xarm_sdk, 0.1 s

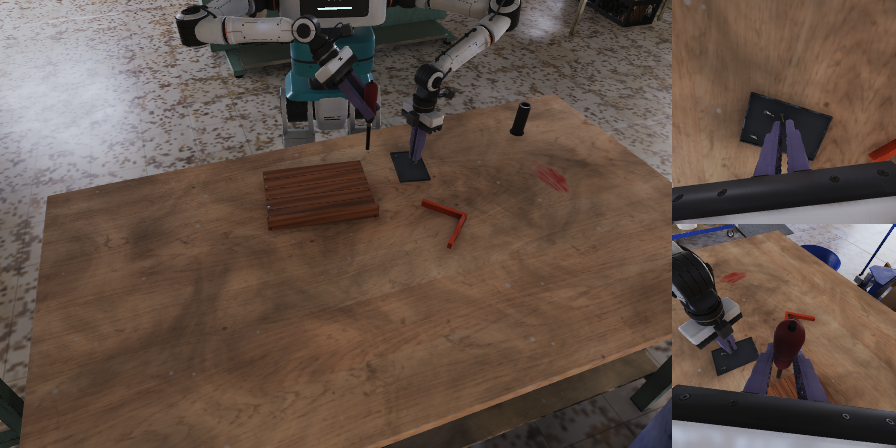R 509 66 1026, 36 62 -70, 86 -50 0, 29. L 411 229 800, 1 -3 -100, 88 48 0, 8. Base. Camera 1592 -123 1693, -71 6 -70, 9 100 0
right.set_servo_cartesian([509.4, 66.4, 1025.7, -179.6, -45.4, 59.5])
right.set_gripper_position(193)
left.set_servo_cartesian([411.0, 229.3, 800.5, -179.9, 2.0, 118.4])
left.set_gripper_position(53)
base.move(0.0, 0.0, 0.0)

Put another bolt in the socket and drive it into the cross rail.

right.set_servo_cartesian([509.0, 66.3, 1026.1, -179.7, -45.4, 59.5])
right.set_gripper_position(7)
left.set_servo_cartesian([411.6, 228.4, 797.7, -179.9, 1.9, 118.3])
left.set_gripper_position(60)
